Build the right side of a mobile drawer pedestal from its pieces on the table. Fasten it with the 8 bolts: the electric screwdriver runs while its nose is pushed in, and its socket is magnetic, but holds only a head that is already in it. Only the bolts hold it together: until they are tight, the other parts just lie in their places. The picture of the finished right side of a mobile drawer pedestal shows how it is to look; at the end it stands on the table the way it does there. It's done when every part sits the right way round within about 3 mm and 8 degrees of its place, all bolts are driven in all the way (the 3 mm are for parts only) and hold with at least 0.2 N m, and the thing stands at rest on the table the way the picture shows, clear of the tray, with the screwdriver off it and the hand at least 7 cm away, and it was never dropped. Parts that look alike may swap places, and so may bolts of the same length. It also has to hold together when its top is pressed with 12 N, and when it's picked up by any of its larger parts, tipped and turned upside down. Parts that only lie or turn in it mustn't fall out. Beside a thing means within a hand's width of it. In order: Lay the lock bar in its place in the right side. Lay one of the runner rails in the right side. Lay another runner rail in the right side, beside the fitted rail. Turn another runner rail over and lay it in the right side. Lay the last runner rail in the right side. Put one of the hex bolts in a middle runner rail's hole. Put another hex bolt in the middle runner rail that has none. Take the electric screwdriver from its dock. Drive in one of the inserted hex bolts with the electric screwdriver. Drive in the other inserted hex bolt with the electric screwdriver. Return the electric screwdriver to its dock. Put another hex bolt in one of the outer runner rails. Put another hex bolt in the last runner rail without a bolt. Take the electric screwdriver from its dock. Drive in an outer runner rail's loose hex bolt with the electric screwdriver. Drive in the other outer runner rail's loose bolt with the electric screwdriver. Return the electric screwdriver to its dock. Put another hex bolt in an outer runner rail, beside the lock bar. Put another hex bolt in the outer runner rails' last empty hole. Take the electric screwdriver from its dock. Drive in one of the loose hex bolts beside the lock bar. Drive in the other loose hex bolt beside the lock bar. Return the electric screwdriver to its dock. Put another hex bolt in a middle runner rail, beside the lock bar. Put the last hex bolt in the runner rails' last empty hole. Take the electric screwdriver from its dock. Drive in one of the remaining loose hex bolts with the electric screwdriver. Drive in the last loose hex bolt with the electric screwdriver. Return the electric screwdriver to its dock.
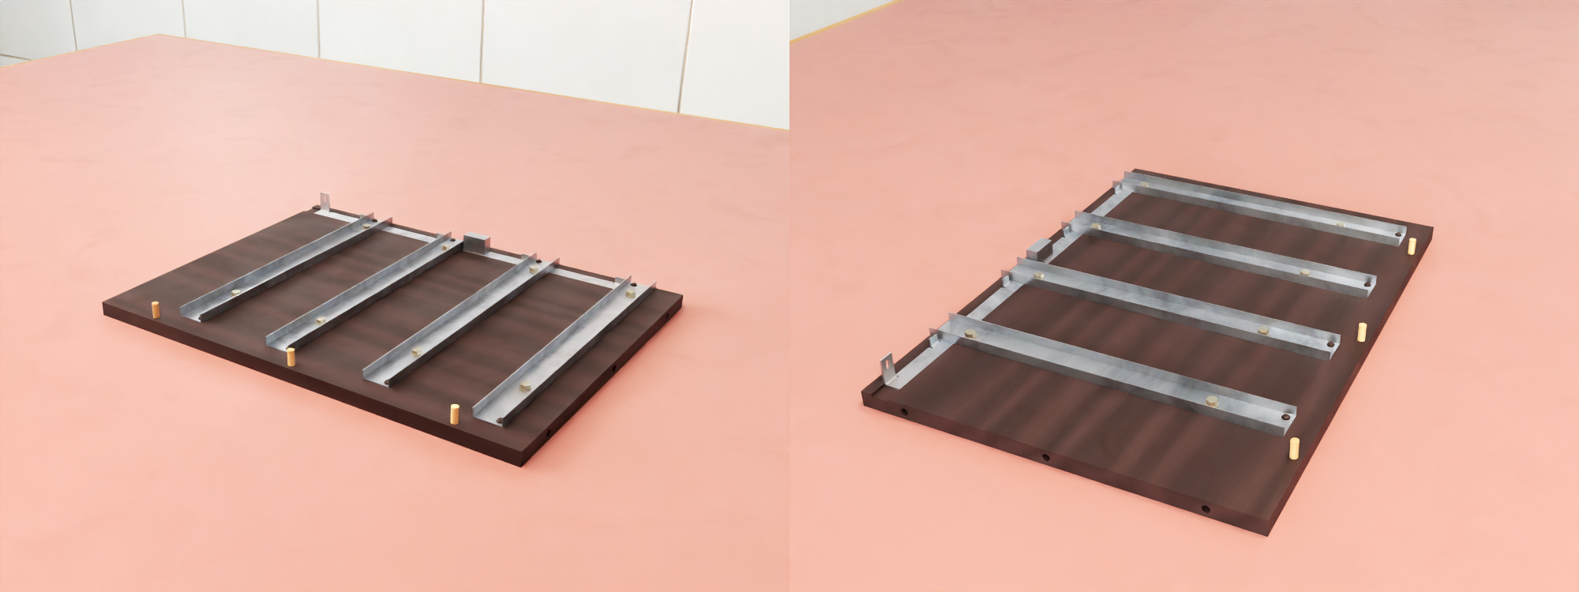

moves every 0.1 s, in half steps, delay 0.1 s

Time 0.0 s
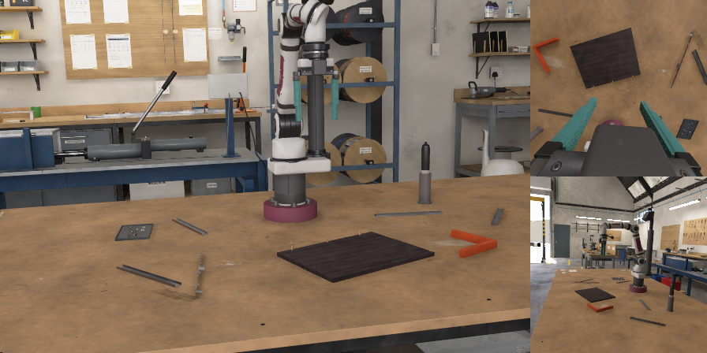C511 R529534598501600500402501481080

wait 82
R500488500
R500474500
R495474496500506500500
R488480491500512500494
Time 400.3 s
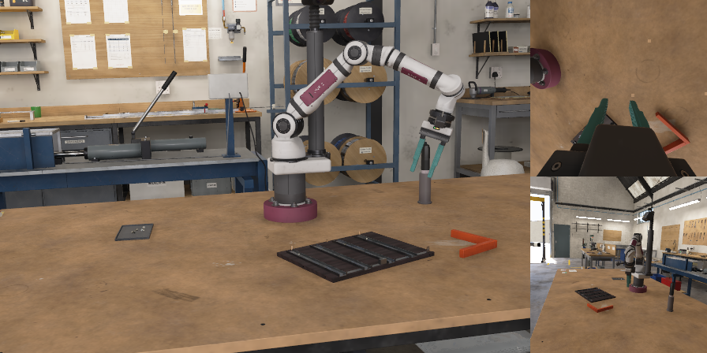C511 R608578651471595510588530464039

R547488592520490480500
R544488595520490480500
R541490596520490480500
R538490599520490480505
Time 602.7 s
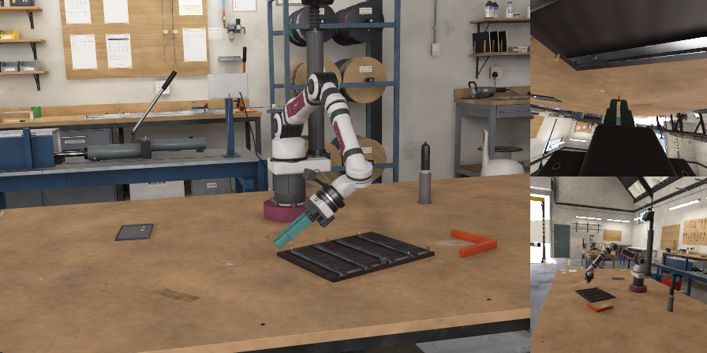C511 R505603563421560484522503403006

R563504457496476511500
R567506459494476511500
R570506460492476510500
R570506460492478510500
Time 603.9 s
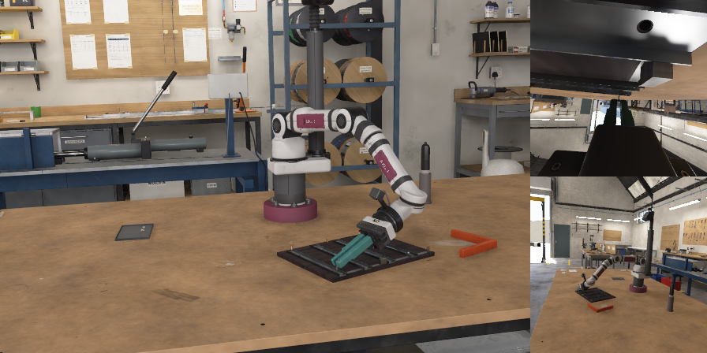C511 R535609547423544453552500415006

hold
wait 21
R500502500501500503500
R500502500502500505500
R500502500
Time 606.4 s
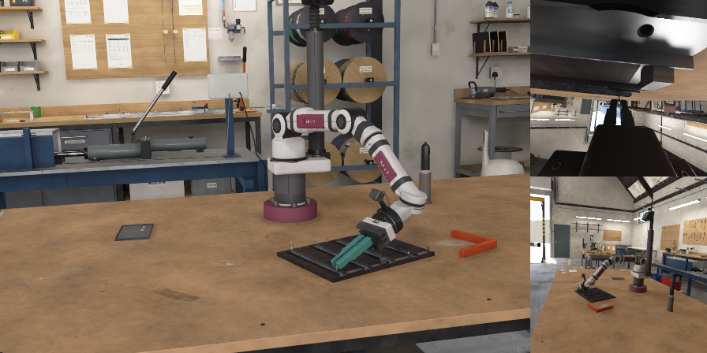C511 R534609547423544454552500414006

R500504500
R500504500
R500504500
R500506500
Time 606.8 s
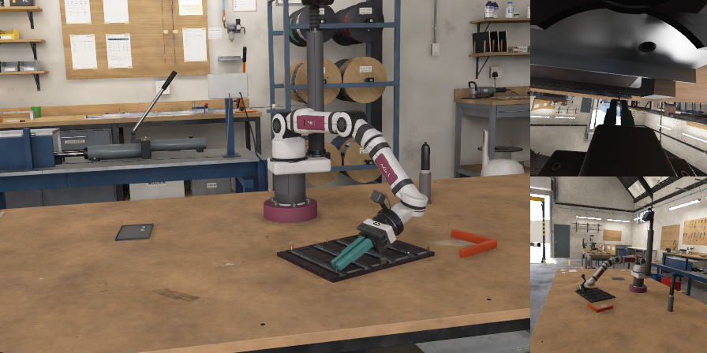C511 R534610547422543454552502415006

hold
hold
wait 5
R500502500
R500504500
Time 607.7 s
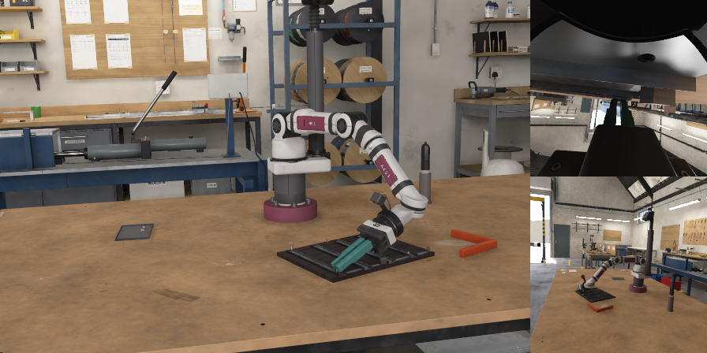C511 R534611547422543454552502415006

R500504500
R500504500
hold
R500502500
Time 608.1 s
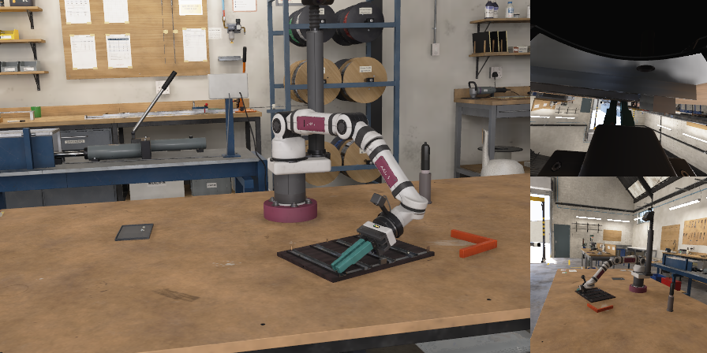C511 R534612547422543454552502415006

hold
hold
hold
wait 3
R500500500500500500514
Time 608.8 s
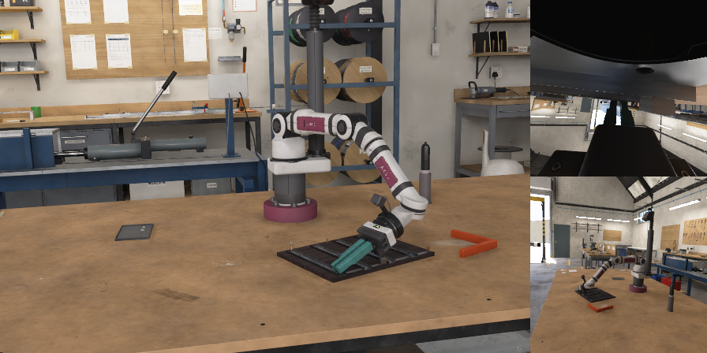C511 R534612547422543454552502415006

R500500500500500500505
hold
hold
hold
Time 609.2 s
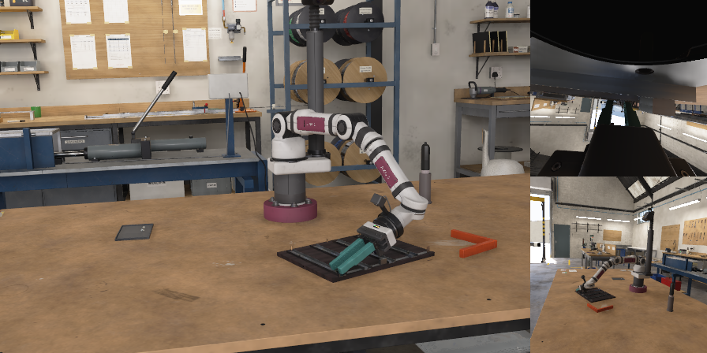C511 R534612547422543454552502415011

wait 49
R500498500
R500486500
R502474501500500500504
R513462511503500499500
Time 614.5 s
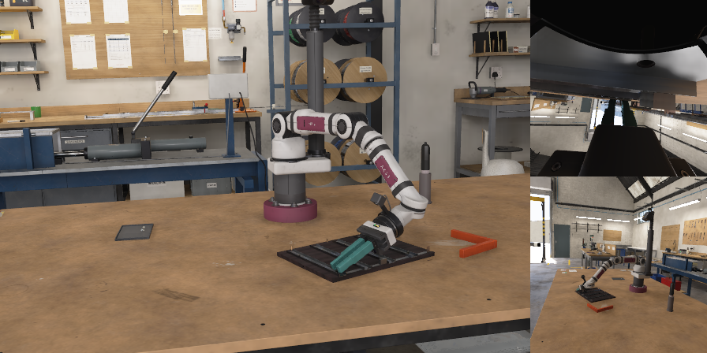C511 R534609547422543454552502415011

R526458527507500498503
R547464547514498497500
R564472562517498494500
R569478573520498492500
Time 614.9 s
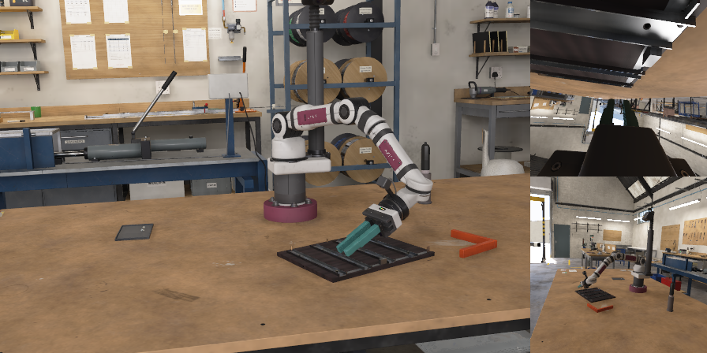C511 R540602553424546455553505415015

R568480576522498491504
R564480575522498491500
R561482576522498491506
R559482575522498491500
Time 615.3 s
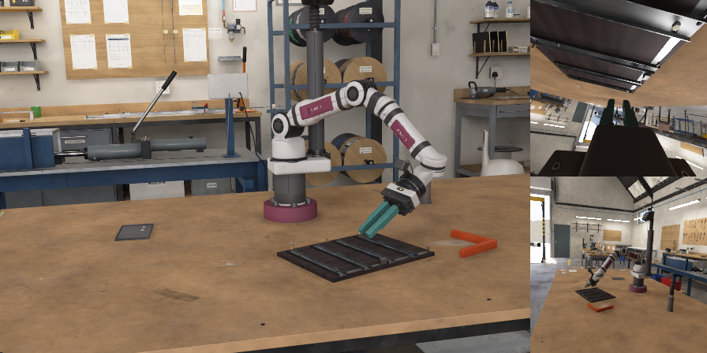C511 R555597569428557460556514419018

R556482574523496489500
R553482575523496489500
R551482575522496491504
R548484571521496491500
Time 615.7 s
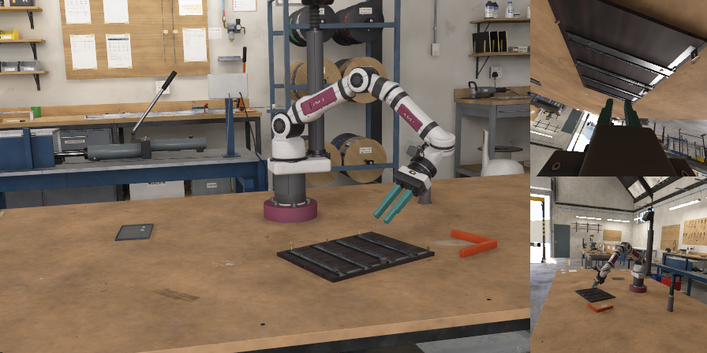C511 R567593586434567468561523424020

R546484571521496489500
R544484570521496489500
R542486571521494489504
R540486570521494489500
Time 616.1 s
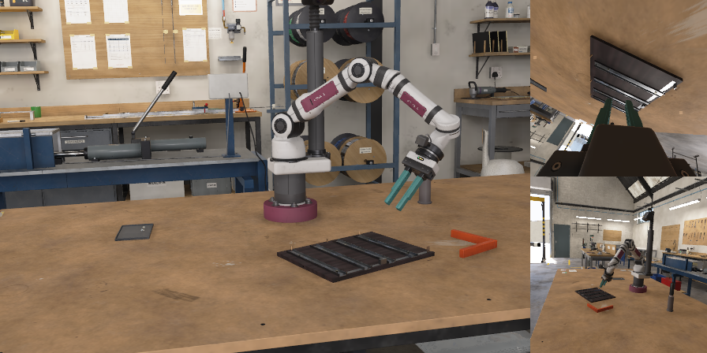C511 R578590601440576476565529430024

R539484568521494489500
R539484568521494489500
R537486567521494489504
R537486567521494489500
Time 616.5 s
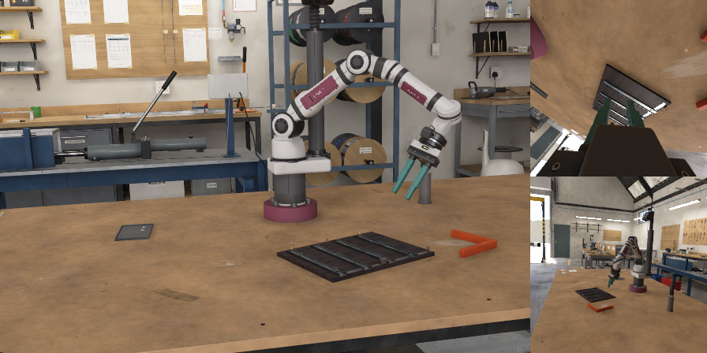C511 R586586617447584484572534439028

R536486564519492488500
R536488564519492488500
R534488564519492488503
R534488564520494486500
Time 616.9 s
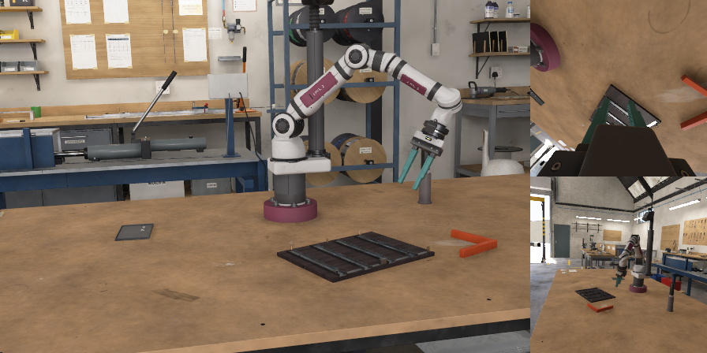C511 R594583631455589493578535448032

R534488564520494486500
R534488564518492485500
R534488564518492485504
R534488564518492485500
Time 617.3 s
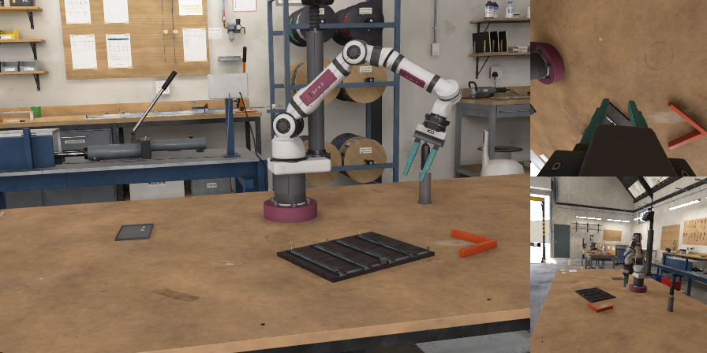C511 R601580645464593503584534458035

R534490564518492485500
R533490566518492485500
R533490566516492485504
R533490566516490485500
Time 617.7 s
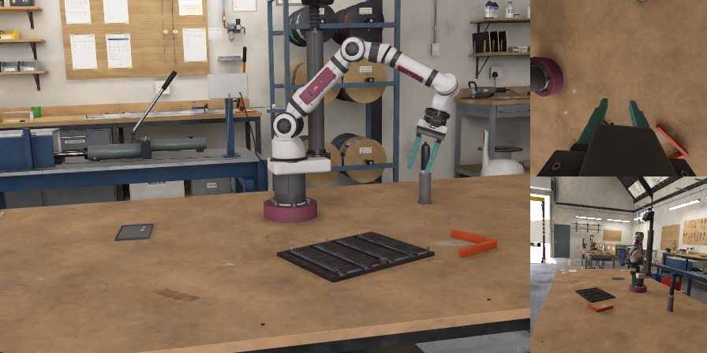C511 R608577660473595513590530467039

R534490568516490485500
R534490568516492485500
R534492568517492483504
R533492572517492483500
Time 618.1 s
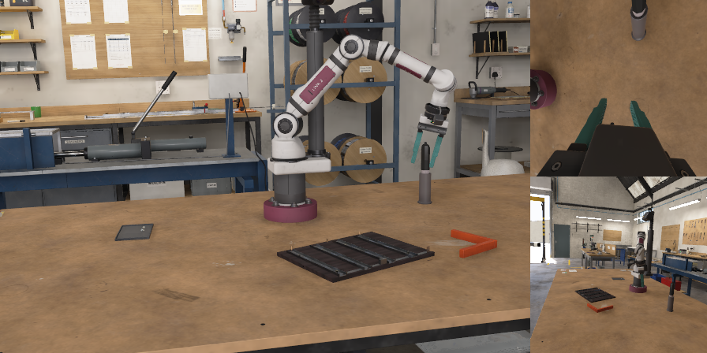C511 R615575675482596522594523477043

R532492574517492483500
R534492575515492482500
R533492576515492482504
R533492578515492482500
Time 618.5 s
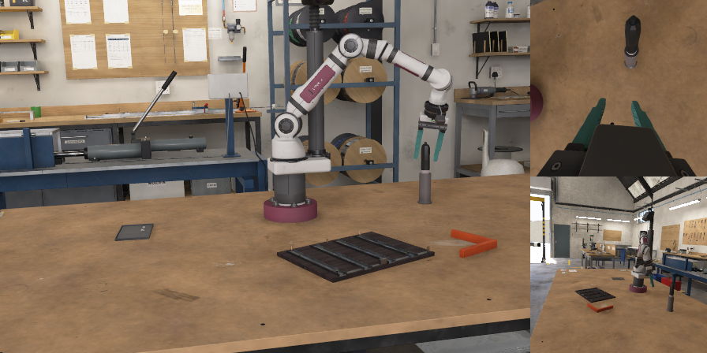C511 R622573691492594532598513485047

R531496578514492484500
R526508569512494485500
R518520556509496488500
R509526538
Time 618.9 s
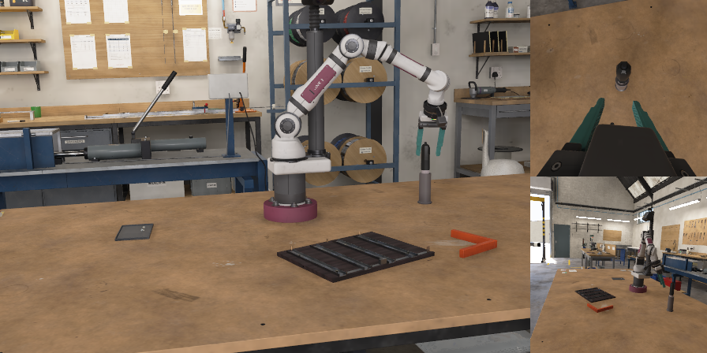C511 R628574709501591541600503492051

R505528521
R503518510
hold
R500500500
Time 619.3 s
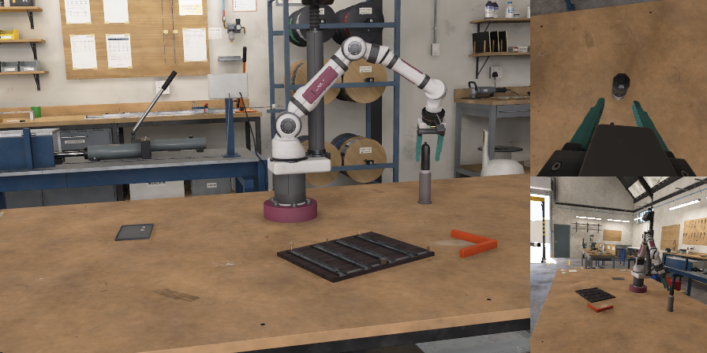C511 R629578713502591542600502492051

hold
hold
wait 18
R500504504
R502510511
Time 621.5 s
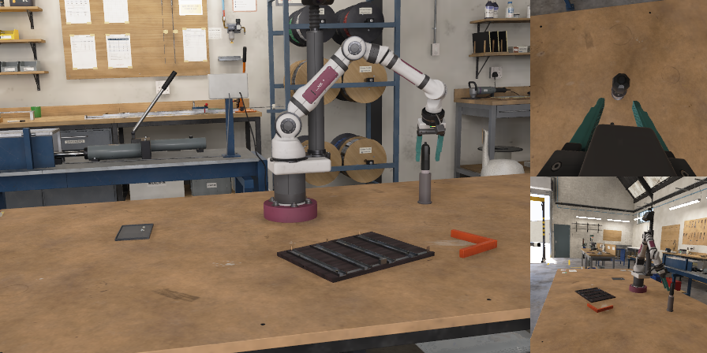C511 R629578713502591542600501492051

R501518520
R501524526
R502528529501498498500
R502526529
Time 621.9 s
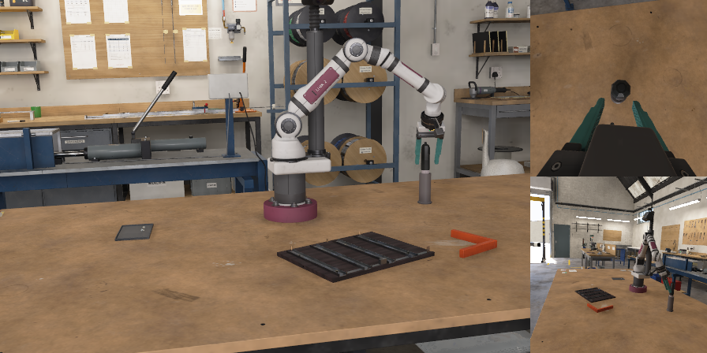C511 R629582717502591542600501492051

R503524527
R502522522
R502514518
R500508511500500500460
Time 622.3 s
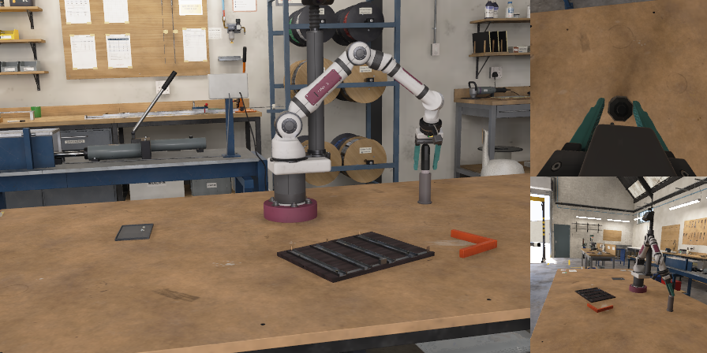C511 R630587723502591542600501493051

R500504504500500500460
R500502500500500500460
R500500500500500500460
R500500500500500500469
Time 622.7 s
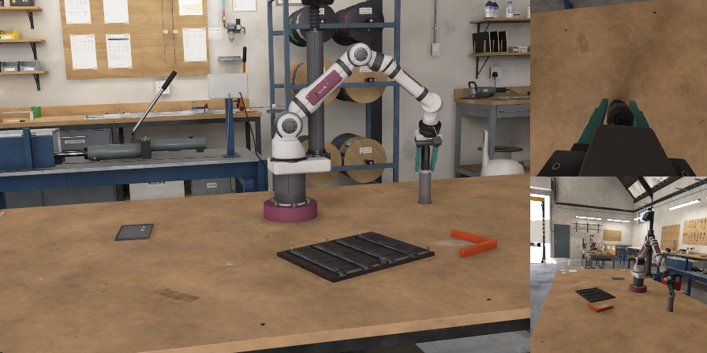C511 R630588724502591542600501493031

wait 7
R500498500
R500490500
R500476500
R500454500
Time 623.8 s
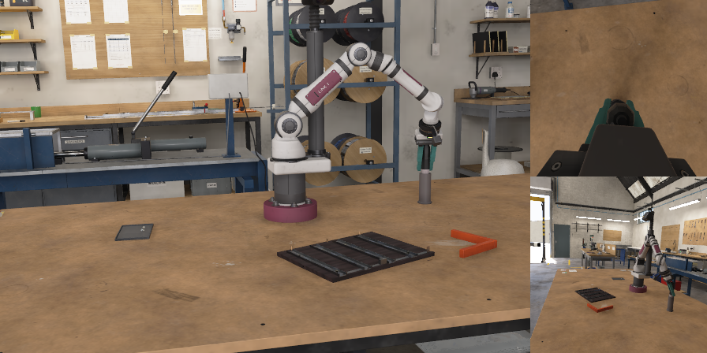C511 R630586724502591542600501493027

R500436500
R500428500
R500426500
R500428500
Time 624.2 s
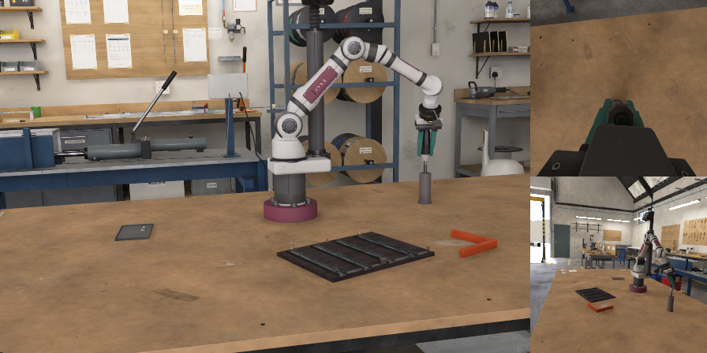C511 R630573724502591542600501493027

R500436500
R500454500
R502472501
R500486500
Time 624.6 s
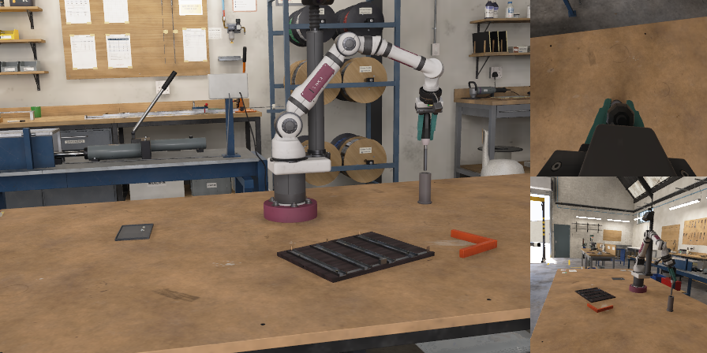C511 R630561724502591542600501493027

R500496500
hold
hold
hold
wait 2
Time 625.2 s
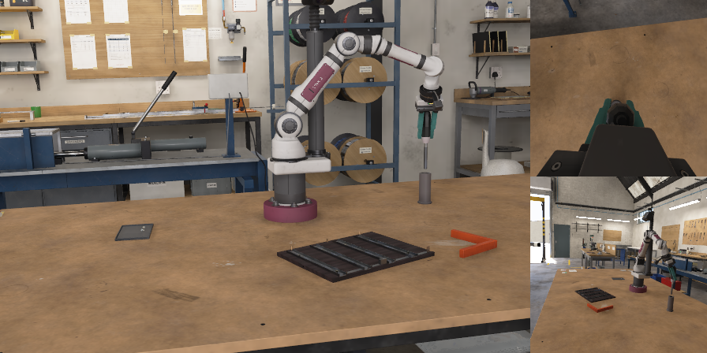C511 R630561724502591542600501493027

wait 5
R499498497
R497498486500504500500
R492498469499508502500
R486496446497514503500
R481496425495518502500
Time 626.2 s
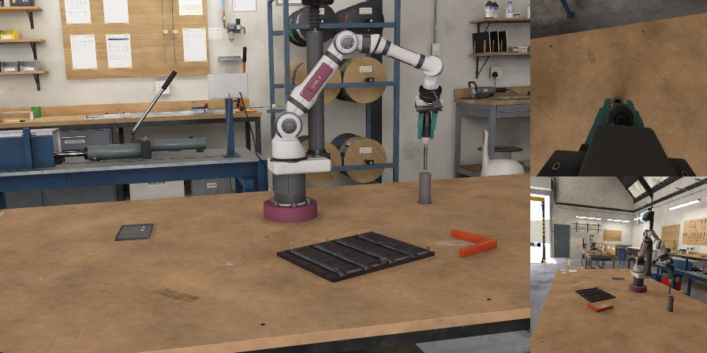C511 R629560719503591542599501489027

R476498416494522504500
R474498414494524504500
R474498416492524504500
R473500417492522504500
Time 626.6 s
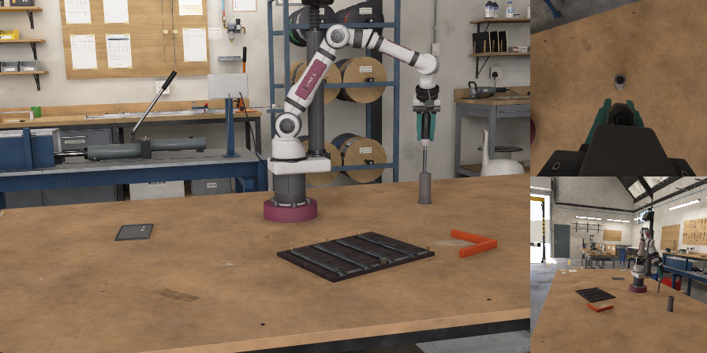C511 R624560701509592538596502472027

R474500420494524504500
R474502422495524502500
R475502424495524502500
R475502424495524502500
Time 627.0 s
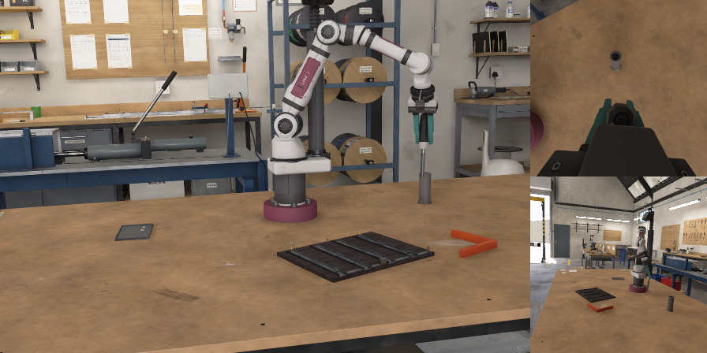C511 R619560683514593533589503455027

R477504425495524502500
R476506427495524502500
R477504430496524500500
R477504430496524500500
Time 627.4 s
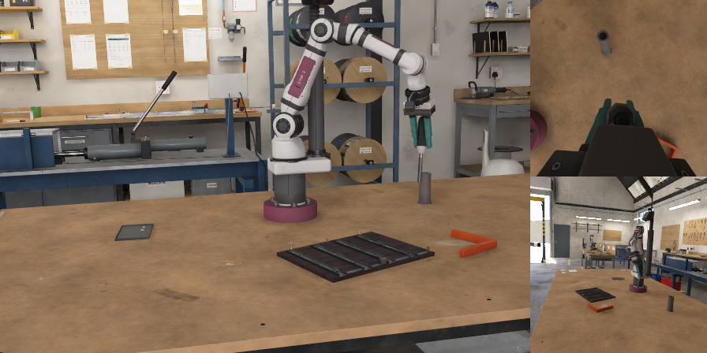C511 R614561667519594527580502440027

R478508428497524501500
R480508428497524501500
R480508428496526499500
R480510428496526499500
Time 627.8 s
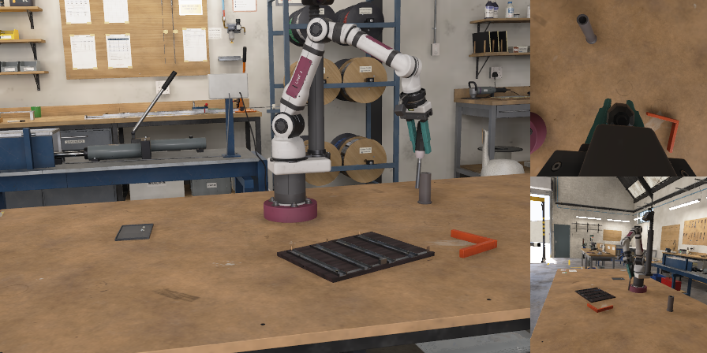C511 R609563649524595522565501424027

R478510426498524499500
R479510424498524499500
R479512424499524497500
R478514421499524497500
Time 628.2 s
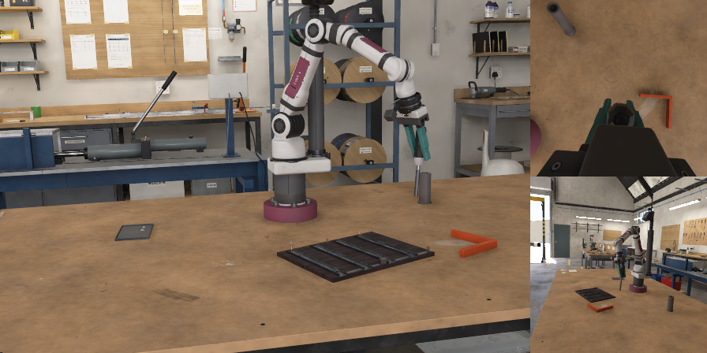C511 R605565634528594517553500415027

R479512420499526497500
R477514419499526497500
R476514416499524497500
R473516413500524496500
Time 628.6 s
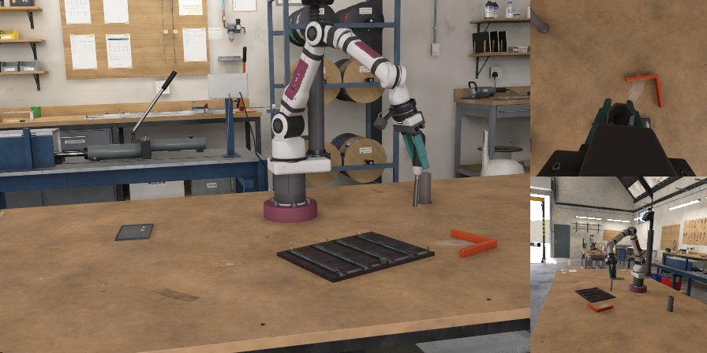C511 R600569614534593512534499406027

R471518410500526496500
R470518408500526496500
R466518406500524496500
R463518405500524496500
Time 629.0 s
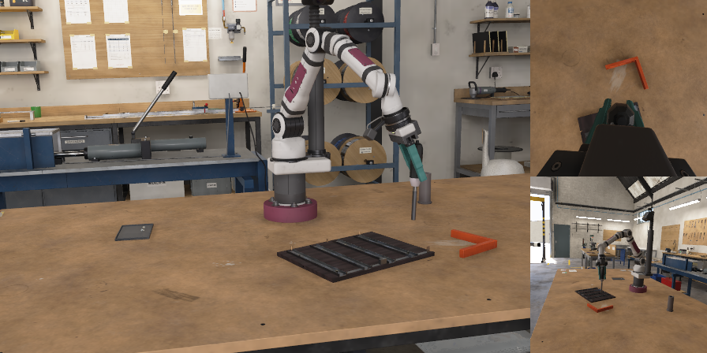C511 R594573597538592507518500402027

R460520406501524496500
R464522414502522494500
R477526442500514496500
R490526475
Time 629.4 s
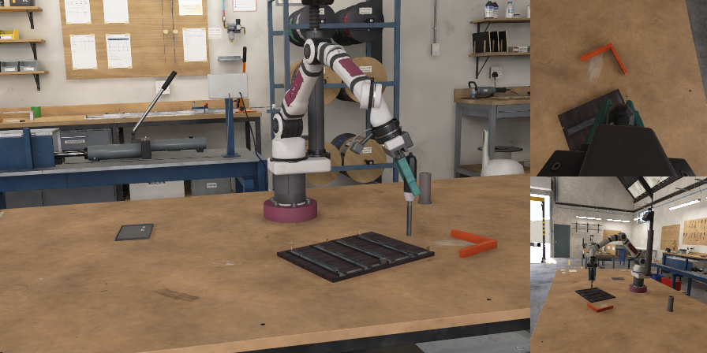C511 R586577578543590503503502400027

R496516492
hold
hold
hold
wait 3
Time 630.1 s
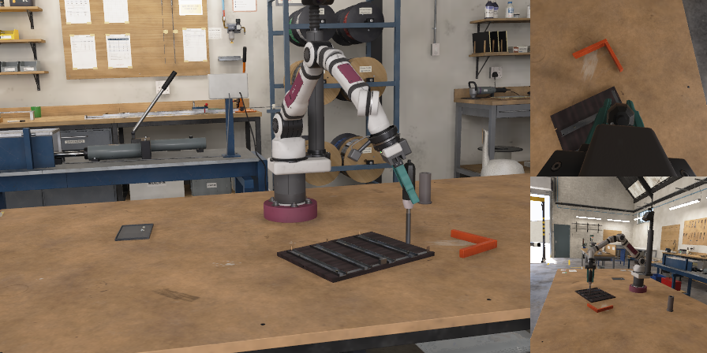C511 R586580576543590501502501400027

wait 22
R500502500500502500500
R500506500
R500510500500504500500
R500514500
R500514500500502500500
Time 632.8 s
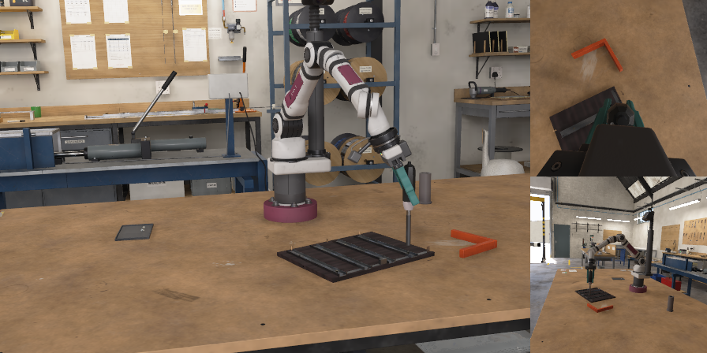C511 R586582576543590501500501400027

R498510499500504500500
R498508499
R500506500500502500500
R500502500500502500500
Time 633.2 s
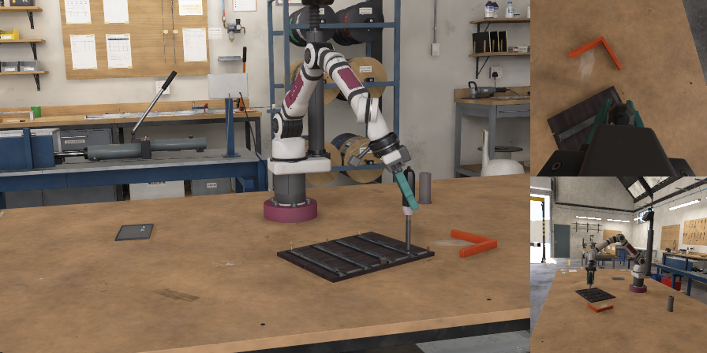C511 R586585576543590500497501400027

R500500500
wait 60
R500500500
R500502500
R500504500
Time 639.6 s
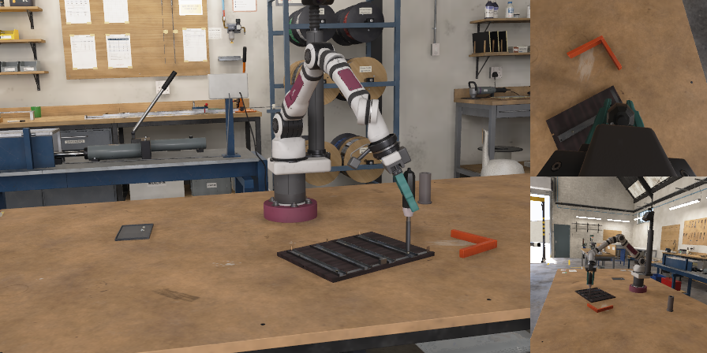C511 R586585576543590499497501400027

R500504500
R500502500
R500504500
hold
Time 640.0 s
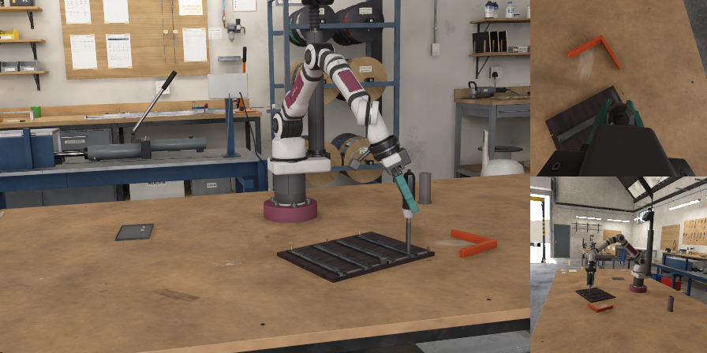C511 R586586576543590500497501400027

R500502500
hold
R500504500
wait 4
R500504500
R500506500
hold
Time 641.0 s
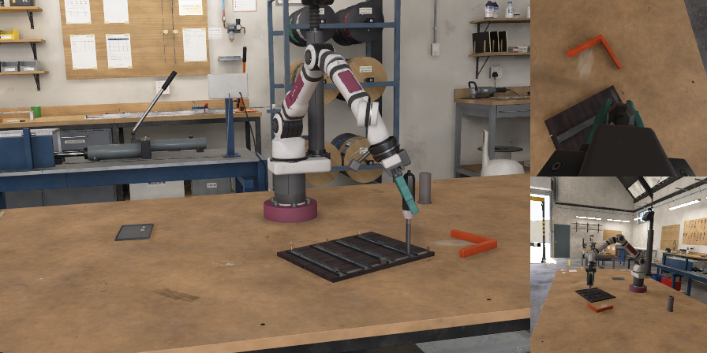C511 R586587576543590499496501400027

R500506500
R500508500
hold
R500508500
